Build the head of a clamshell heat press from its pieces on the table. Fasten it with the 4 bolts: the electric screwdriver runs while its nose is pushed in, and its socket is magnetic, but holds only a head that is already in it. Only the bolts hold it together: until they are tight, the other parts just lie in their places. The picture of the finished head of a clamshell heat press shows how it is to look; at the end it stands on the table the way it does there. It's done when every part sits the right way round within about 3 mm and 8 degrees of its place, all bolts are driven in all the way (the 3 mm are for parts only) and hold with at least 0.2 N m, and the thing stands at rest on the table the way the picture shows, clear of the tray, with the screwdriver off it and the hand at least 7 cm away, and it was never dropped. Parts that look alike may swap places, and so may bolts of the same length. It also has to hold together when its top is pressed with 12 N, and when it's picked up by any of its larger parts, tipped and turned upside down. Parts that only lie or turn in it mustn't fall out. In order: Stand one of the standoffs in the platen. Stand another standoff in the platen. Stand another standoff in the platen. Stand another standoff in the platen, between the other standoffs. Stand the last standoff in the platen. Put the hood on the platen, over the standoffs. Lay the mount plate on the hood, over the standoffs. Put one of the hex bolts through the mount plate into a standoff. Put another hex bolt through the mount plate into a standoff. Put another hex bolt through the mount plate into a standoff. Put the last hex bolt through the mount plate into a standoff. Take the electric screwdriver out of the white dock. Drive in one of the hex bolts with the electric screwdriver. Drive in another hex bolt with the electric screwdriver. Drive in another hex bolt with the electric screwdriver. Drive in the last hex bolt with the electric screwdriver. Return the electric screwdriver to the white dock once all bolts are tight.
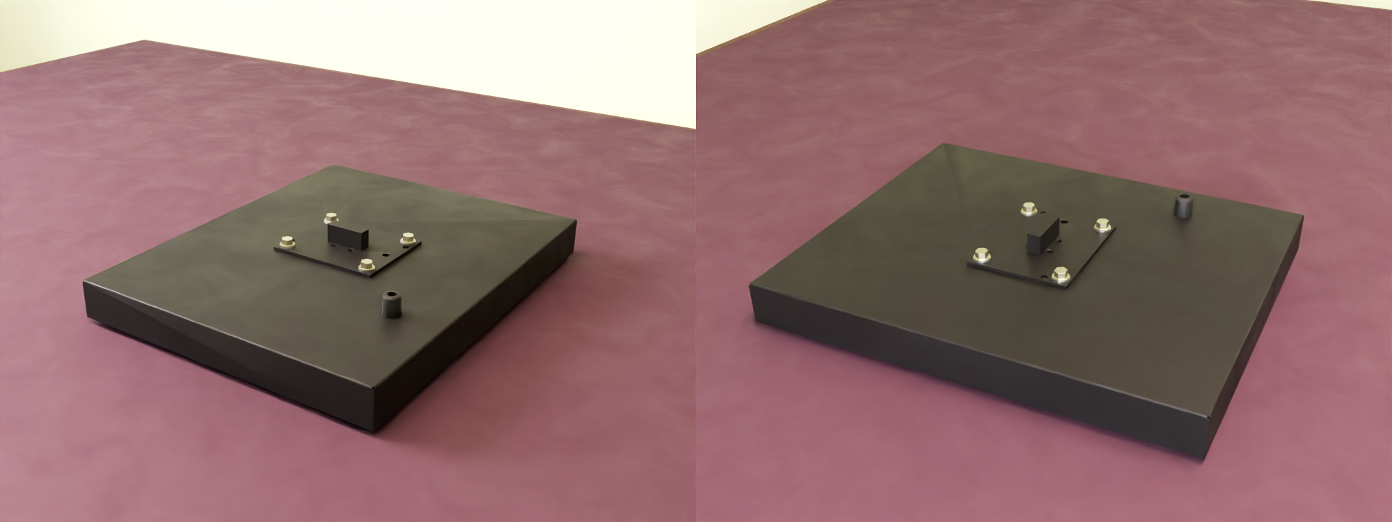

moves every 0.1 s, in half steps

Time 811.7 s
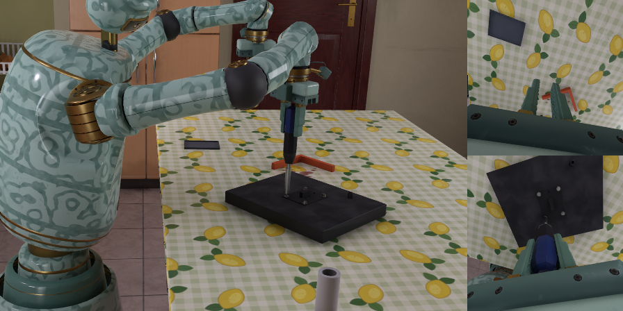C519 R539610619500600500568500427031e507568555 L520604737500600500598500517020e451565753

R500504500
R500506500
hold
hold
hold
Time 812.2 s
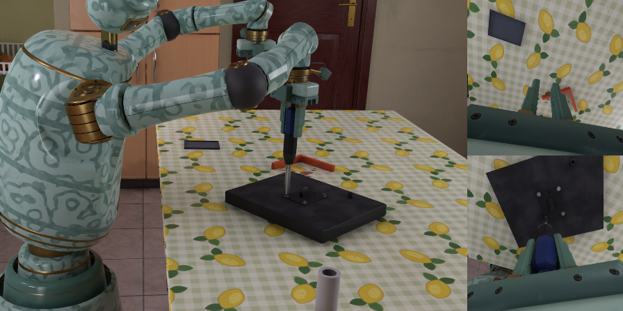C519 R539611619500600500568500427031e507569555 L520604737500600500598500517020e451565753

hold
R499506498
hold
hold
R500506500
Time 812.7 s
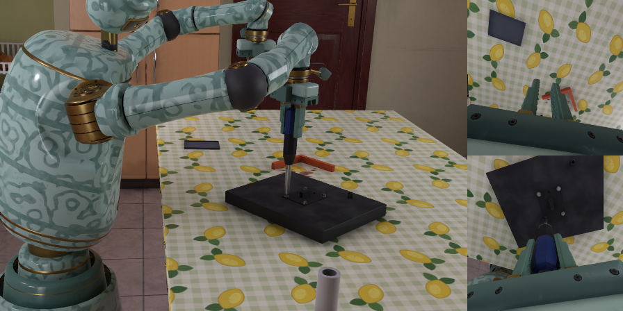C519 R539611619500600500568500427031e507569555 L520604737500600500598500517020e451565753

hold
hold
hold
R498506501
hold
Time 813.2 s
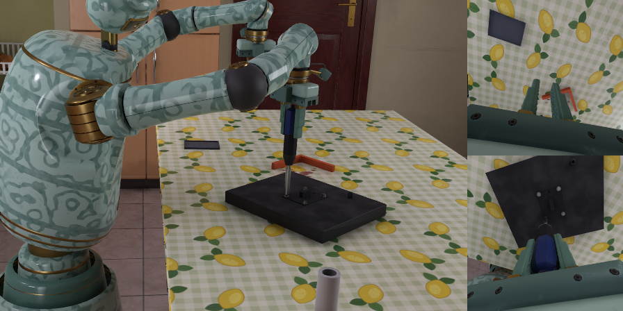C519 R539611619500600500568500427031e507569555 L520604737500600500598500517020e451565753

hold
R500506500500500500500
hold
hold
hold
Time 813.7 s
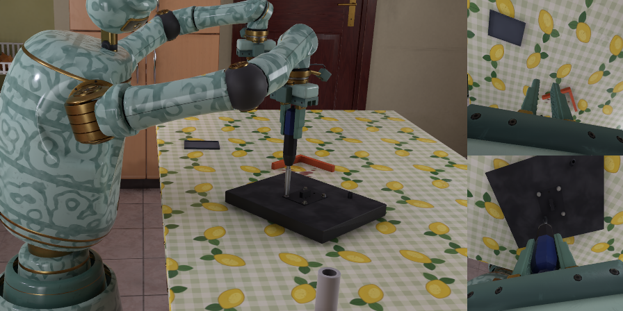C519 R539612619500600500568500427031e507569555 L520604737500600500598500517020e451565753

R499506498
hold
hold
hold
hold
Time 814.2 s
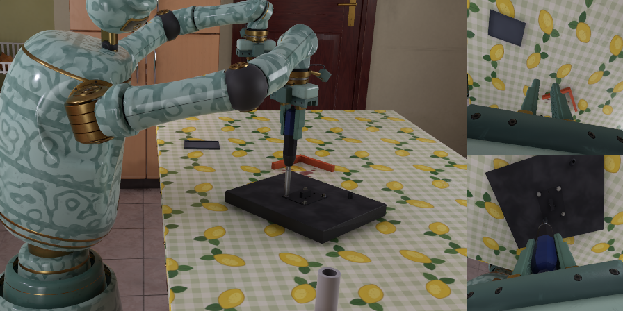C519 R539612619500600500568500427031e507569555 L520604737500600500598500517020e451565753

R499506498
hold
hold
R500506500
hold
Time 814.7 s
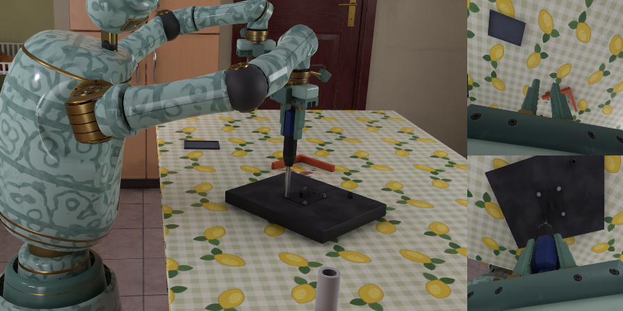C519 R539612619500600500568500427031e507570555 L520604737500600500598500517020e451565753

hold
hold
hold
hold
hold
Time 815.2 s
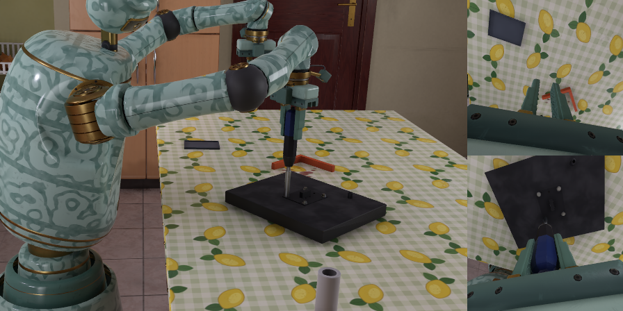C519 R539612619500600500568500427031e507570555 L520604737500600500598500517020e451565753

hold
hold
hold
R497506499
hold
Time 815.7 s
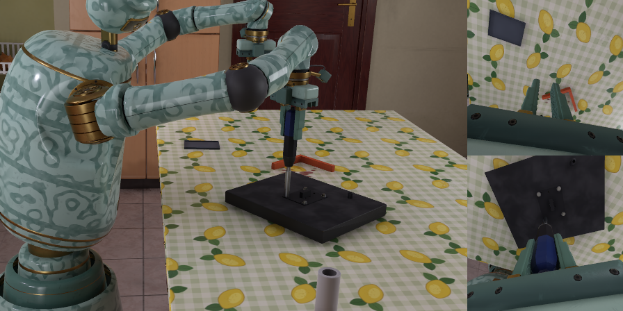C519 R539612619500600500568500427031e507570555 L520604737500600500598500517020e451565753

hold
R500504500
hold
hold
hold
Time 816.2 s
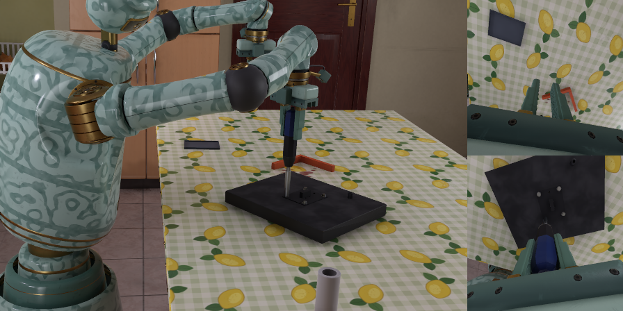C519 R539612619500600500568500427031e507570555 L520604737500600500598500517020e451565753

R499506498
hold
R500506500
R500506500
hold
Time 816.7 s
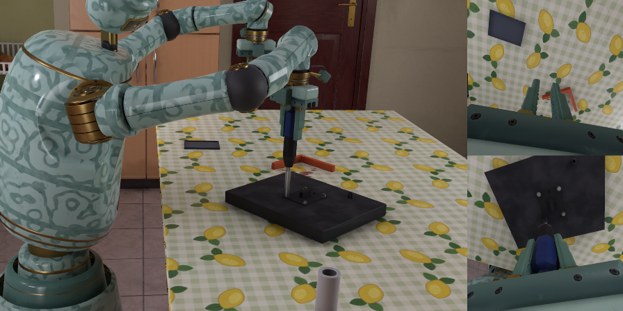C519 R539613619500600500568500427031e507570555 L520604737500600500598500517020e451565753

hold
hold
hold
hold
R500508500
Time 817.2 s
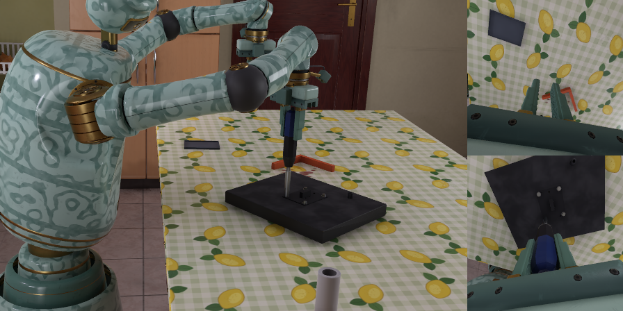C519 R539613619500600500568500427031e507570555 L520604737500600500598500517020e451565753

hold
hold
hold
hold
hold
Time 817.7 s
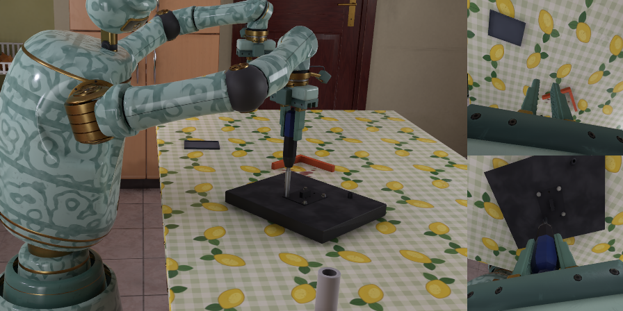C519 R539613619500600500568500427031e507570555 L520604737500600500598500517020e451565753

hold
hold
hold
hold
hold
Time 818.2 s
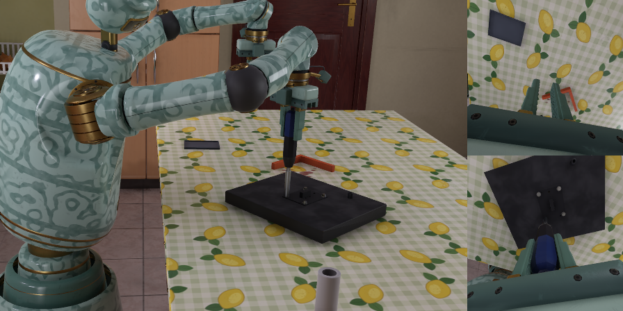C519 R539613619500600500568500427031e507570555 L520604737500600500598500517020e451565753

hold
hold
hold
hold
hold
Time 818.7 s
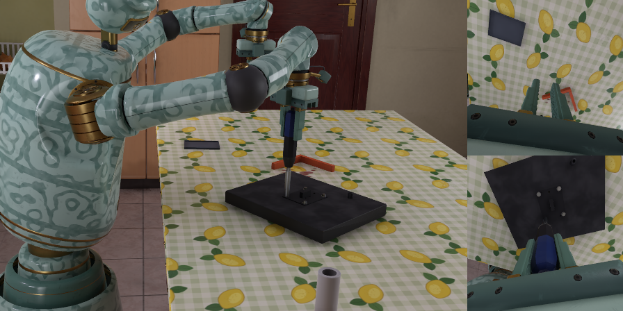C519 R539613619500600500568500427031e507570555 L520604737500600500598500517020e451565753

hold
hold
hold
hold
hold
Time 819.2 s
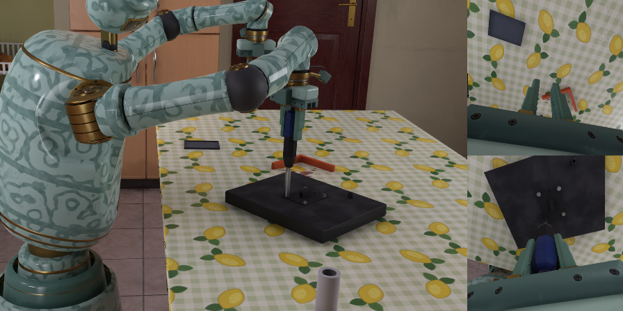C519 R539613619500600500568500427031e507570555 L520604737500600500598500517020e451565753

hold
hold
hold
hold
hold
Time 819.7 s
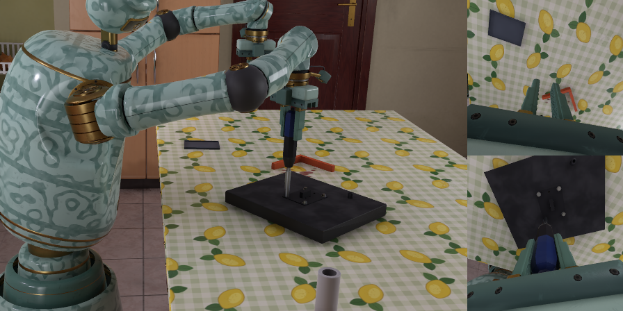C519 R539613619500600500568500427031e507570555 L520604737500600500598500517020e451565753

hold
hold
hold
hold
hold
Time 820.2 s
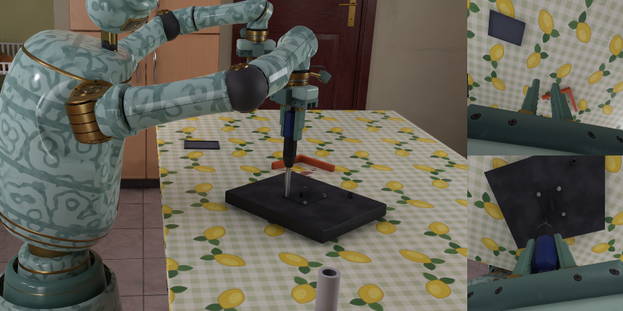C519 R539613619500600500568500427031e507570555 L520604737500600500598500517020e451565753

hold
hold
hold
hold
hold
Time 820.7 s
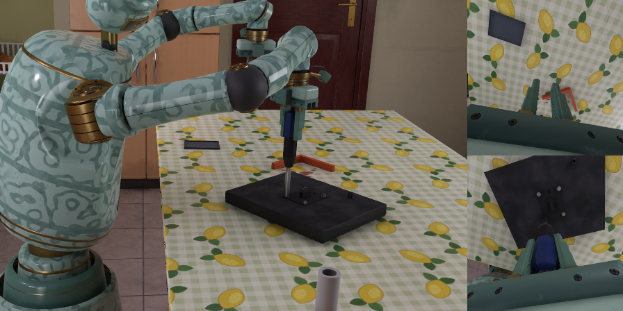C519 R539613619500600500568500427031e507570555 L520604737500600500598500517020e451565753

hold
hold
hold
hold
hold
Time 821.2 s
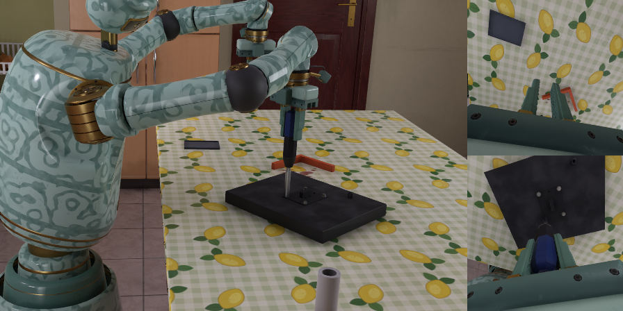C519 R539613619500600500568500427031e507570555 L520604737500600500598500517020e451565753

hold
hold
hold
hold
hold
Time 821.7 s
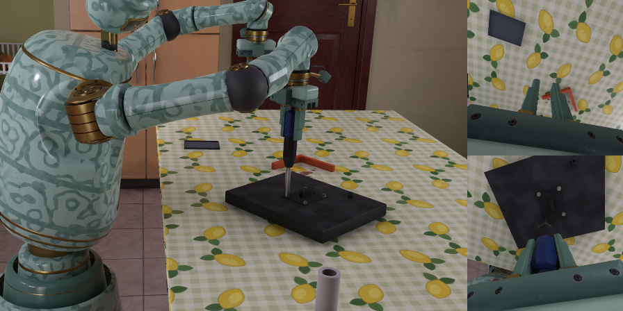C519 R539613619500600500568500427031e507570555 L520604737500600500598500517020e451565753

hold
hold
hold
hold
hold
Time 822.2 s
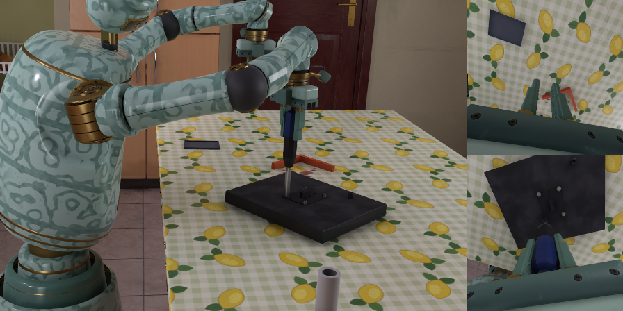C519 R539613619500600500568500427031e507570555 L520604737500600500598500517020e451565753

hold
hold
hold
hold
hold
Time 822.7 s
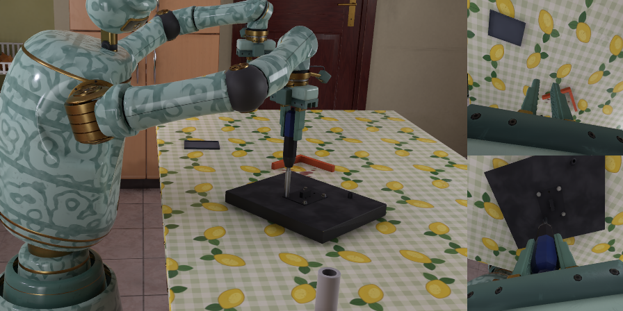C519 R539613619500600500568500427031e507570555 L520604737500600500598500517020e451565753

hold
hold
hold
hold
R499504498
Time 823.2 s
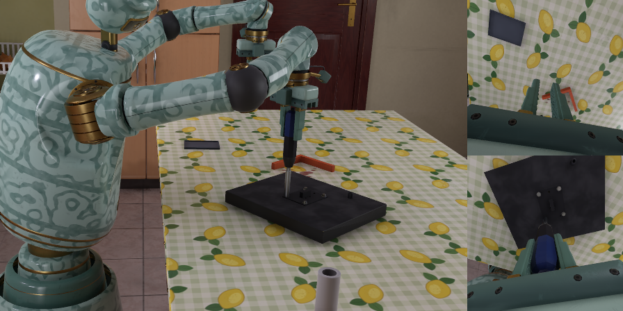C519 R539613619500600500568500427031e507570555 L520604737500600500598500517020e451565753

R499496498
R500488500
R498480501
R500464496
R505452488
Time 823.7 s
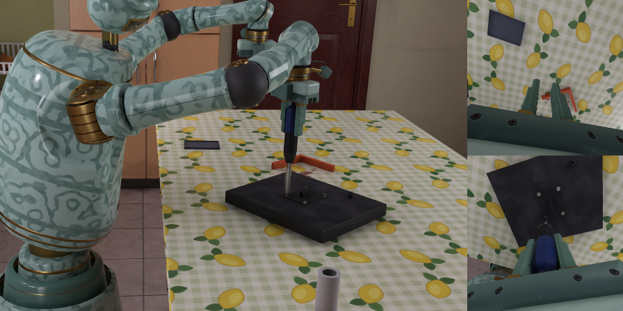C519 R539610619500600500568500427031e507567555 L521604737500600500598500517020e451565753

R514460475
R528478457
R533494450
R527504455
R519508471
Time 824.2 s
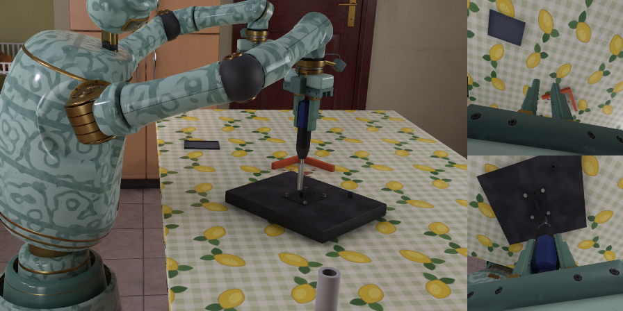C519 R546604609500600500568500427031e505564551 L520604737500600500598500517020e451565753

R509512487
R500510496
hold
hold
hold
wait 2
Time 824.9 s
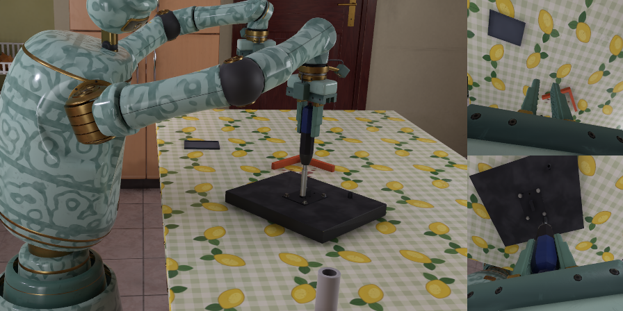C519 R547607607500600500568500427031e505565549 L520604737500600500598500517020e451565753

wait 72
R500496500
R502498504
R503500505
R505502506
R505504506
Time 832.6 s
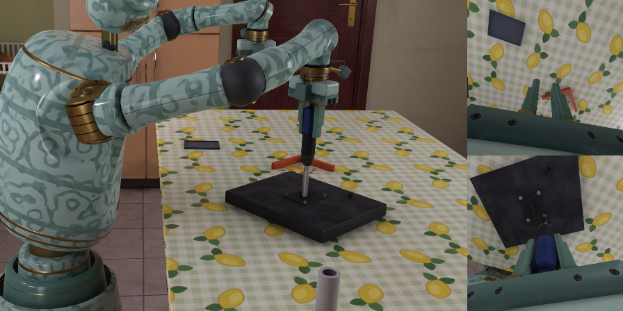C519 R549608608500600500568500427031e505566551 L520604737500600500598500517020e451565753

R504504507
R502504504
R500504500
R497504499
R497504499
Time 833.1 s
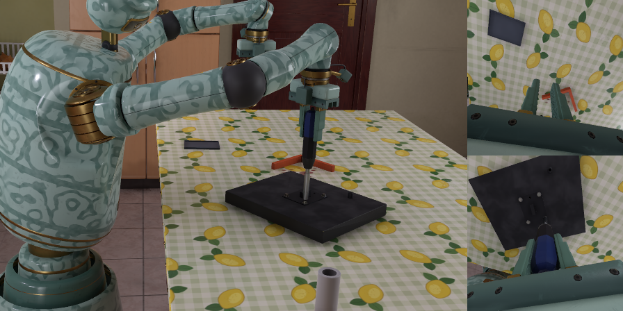C519 R549610609500600500568500427031e506567552 L520604737500600500598500517020e451565753

R497502499
R497502499
R497502499
hold
R498500501
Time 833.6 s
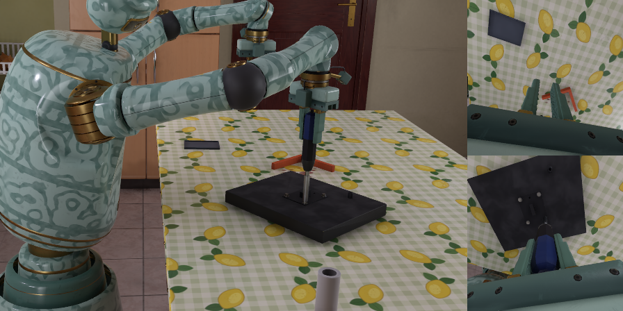C519 R549611609500600500568500427031e506568551 L520604737500600500598500517020e451565753

hold
R500502500
hold
R497502499
R497502499
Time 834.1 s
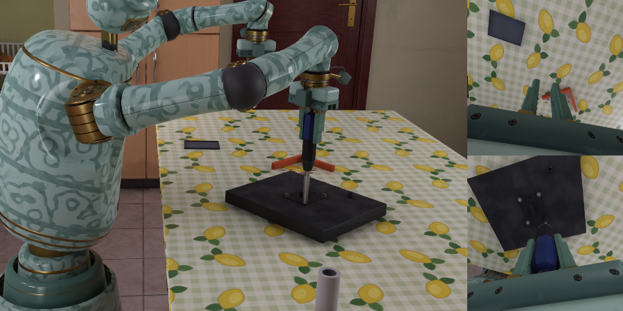C519 R549611609501600500568499427031e506568551 L520604737500600500598500517020e451565753

hold
R500504500
hold
hold
hold
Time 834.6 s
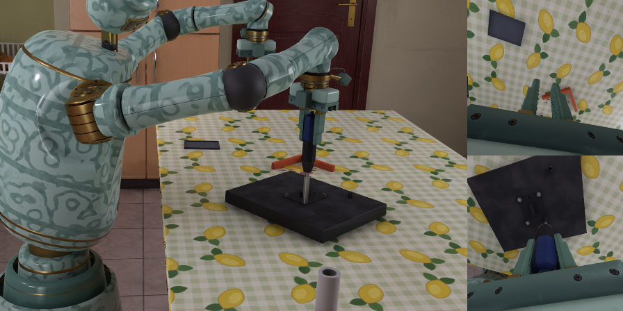C519 R549612609500600500568500427031e506568551 L520604737500600500598500517020e451565753

R497498499
R497498499
hold
hold
R498500501
